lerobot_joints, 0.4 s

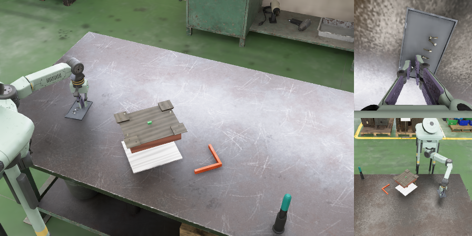R joints -50 92 95 76 87 86 134, 823 128 20, 0 0 -100, -35 94 0, 10. Torso joints 621. Base. Camera -465 -984 1448, 66 29 -69, 39 -92 -1
{"j1.pos": -50.0, "j2.pos": 92.2, "j3.pos": 94.7, "j4.pos": 76.0, "j5.pos": 86.8, "j6.pos": 85.8, "j7.pos": 133.7, "grip.pos": 8, "t1.pos": 620.7, "forward.pos": 0.0, "left.pos": 0.0, "turn_left.pos": 0.0}

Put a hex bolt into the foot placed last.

{"j1.pos": -50.0, "j2.pos": 92.0, "j3.pos": 94.9, "j4.pos": 76.0, "j5.pos": 86.9, "j6.pos": 85.6, "j7.pos": 133.7, "grip.pos": 4, "t1.pos": 620.5, "forward.pos": -0.1, "left.pos": 0.0, "turn_left.pos": 0.0}
